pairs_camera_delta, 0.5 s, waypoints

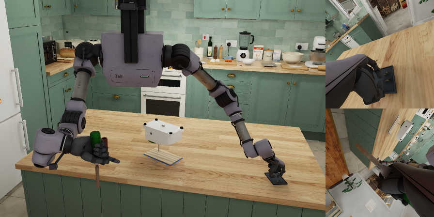R -187 180 1069, 87 29 -39, 40 2 92, 0, tips 33 78 94, 26 110 122, 5 36 68, -11 31 65, -25 27 67. L 595 364 1633, -1 94 33, -87 15 -48, 0, tips 15 -36 109, 22 -57 109, 5 -44 74, -11 -40 66, -27 -38 59. Base. Camera 901, 1 -94 -33

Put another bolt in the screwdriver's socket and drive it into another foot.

R: position x=+0 y=+0 z=+0 rotation rx=+0.2 ry=-0.1 rz=+0.2 thumb thumb_x=+0 thumb_y=+0 thumb_z=-1 index index_x=+0 index_y=+0 index_z=-1 middle middle_x=+1 middle_y=+7 middle_z=-9 ring ring_x=+0 ring_y=+9 ring_z=-14 little little_x=-2 little_y=+10 little_z=-23 | L: position x=+5 y=+22 z=+0 rotation rx=+0.0 ry=+1.2 rz=+0.6 thumb thumb_x=+0 thumb_y=+0 thumb_z=+0 index index_x=+0 index_y=+0 index_z=+0 middle middle_x=+0 middle_y=+0 middle_z=+1 ring ring_x=+0 ring_y=+0 ring_z=+1 little little_x=+0 little_y=+0 little_z=+0
